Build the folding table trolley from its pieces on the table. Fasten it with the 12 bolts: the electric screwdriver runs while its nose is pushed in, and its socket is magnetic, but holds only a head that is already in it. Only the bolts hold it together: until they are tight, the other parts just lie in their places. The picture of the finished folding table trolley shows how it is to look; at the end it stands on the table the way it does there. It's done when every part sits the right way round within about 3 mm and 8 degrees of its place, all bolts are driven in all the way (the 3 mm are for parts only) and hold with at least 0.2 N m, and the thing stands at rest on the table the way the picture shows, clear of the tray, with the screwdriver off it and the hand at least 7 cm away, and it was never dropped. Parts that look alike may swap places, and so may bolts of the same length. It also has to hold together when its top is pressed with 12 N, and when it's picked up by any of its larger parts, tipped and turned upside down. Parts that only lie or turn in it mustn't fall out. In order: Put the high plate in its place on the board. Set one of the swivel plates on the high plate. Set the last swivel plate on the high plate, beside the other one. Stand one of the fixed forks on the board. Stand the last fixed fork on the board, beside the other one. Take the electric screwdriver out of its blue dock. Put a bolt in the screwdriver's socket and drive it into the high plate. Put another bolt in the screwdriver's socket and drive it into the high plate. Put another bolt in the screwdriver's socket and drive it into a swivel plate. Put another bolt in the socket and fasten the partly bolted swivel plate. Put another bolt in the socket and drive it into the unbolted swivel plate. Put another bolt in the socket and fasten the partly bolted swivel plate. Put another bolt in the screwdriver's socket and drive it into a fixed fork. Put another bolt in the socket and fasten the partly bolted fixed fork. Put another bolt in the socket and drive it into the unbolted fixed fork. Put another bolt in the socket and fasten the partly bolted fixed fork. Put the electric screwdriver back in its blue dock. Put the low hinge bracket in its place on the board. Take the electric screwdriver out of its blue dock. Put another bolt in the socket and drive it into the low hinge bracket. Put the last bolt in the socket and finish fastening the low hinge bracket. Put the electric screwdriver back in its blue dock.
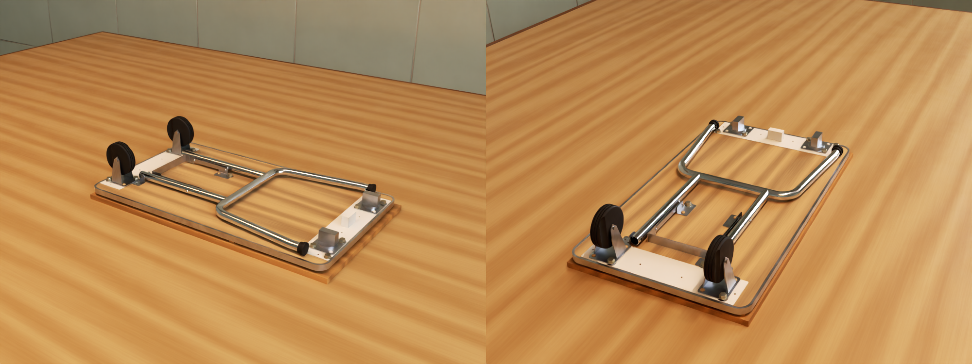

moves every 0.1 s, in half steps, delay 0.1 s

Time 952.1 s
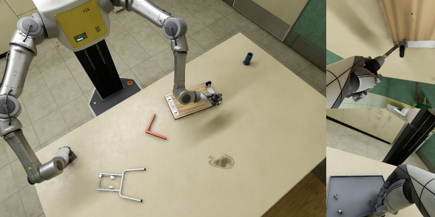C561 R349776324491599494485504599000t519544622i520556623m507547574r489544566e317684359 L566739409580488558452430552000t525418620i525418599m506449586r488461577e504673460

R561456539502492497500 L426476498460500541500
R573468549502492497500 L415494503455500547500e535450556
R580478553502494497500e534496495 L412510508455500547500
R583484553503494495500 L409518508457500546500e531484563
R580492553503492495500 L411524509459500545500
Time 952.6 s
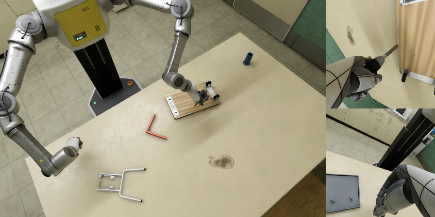C561 R367768336494600496478503598000t519544622i520556623m507547574r489544566e320677357 L544740408576539551479440577000t525418620i525418599m506449586r488461577e514658475

R580490549503492495500 L412522508459500545500
R579498551502494497500 L410532514461500546500
R579496551502494497500 L415530514462500545500
R579498555502494497500 L416532513463500543500
R579496555500494496500 L414534512463500543500e512542560
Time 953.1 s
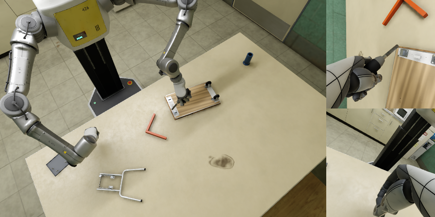C561 R389766349498600498472501596000t519544622i520556623m507547574r489544566e332679357 L520749409553580528499467594000t525418620i525418599m506449586r488461577e521661493

R582496554502494494500 L415536510463502543500
R583498553503494495500 L415536510464502541500
R584496551502494497500 L420534506465500540500
R580496553502494497500 L423536501468502539500
R577494554500494496500 L428532497471502534500
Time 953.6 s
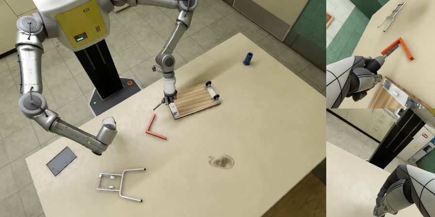C561 R412766363501600499466501594000t519544622i520556623m507547574r489544566e348684359 L496759409520598499507500600000t525418620i525418599m506449586r488461577e522675510

R576494551500492496500 L436528492476502527500
R576494548503494495500 L445522489483500520500
R572494546503494495500 L453516484491500511500
R562492540500494496500 L460510484497500505500e491526477
R556488536500496496500 L468506487
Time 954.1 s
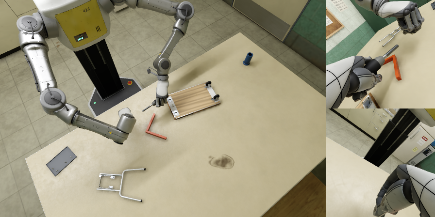C561 R434765377504600502460500592000t519544622i520556623m507547574r489544566e366687366 L481765405502599484506516599000t525418620i525418599m506449586r488461577e518693516

R547484530500496496500 L479502492
R539480528
R528478523
R521480516
R511484509
